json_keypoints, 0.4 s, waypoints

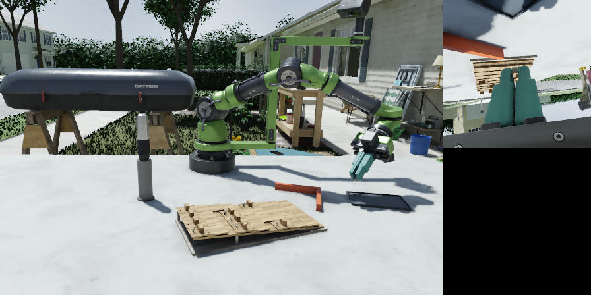R 332 386 88, 49 -59 -64, 77 64 0, 6. Camera 1157 4 359, -97 2 -24, 2 100 1
{"arm": {"points": [272.5, 456.9, 164.6, 321.7, 377.8, 87.9, 341.9, 394.6, 87.9]}}

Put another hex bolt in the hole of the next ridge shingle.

{"arm": {"points": [327.6, 279.0, 218.5, 349.9, 221.6, 114.7, 371.6, 235.9, 114.7]}}
